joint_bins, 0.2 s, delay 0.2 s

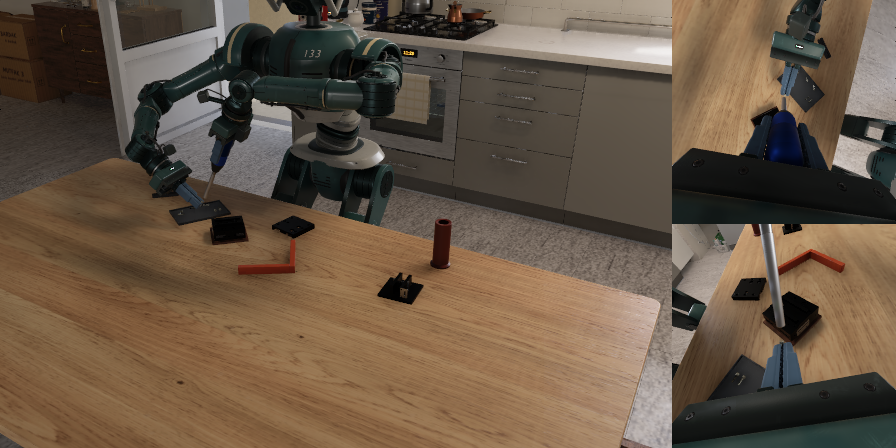R joints 49 51 -67 96 -65 60 -77, 417 -111 828, -14 78 -61, 98 19 1, 2. L joints 96 31 -92 107 -77 63 -7, 417 -13 982, -1 -47 -88, -99 -14 8, 35. Torso joints 361. Base. Camera 1525 1064 1551, -74 -49 -45, -55 83 0

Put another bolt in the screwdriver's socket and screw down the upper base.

128 128 128 129 128 127 130 0 128 128 128 128 128 128 128 0 128 128 128 128
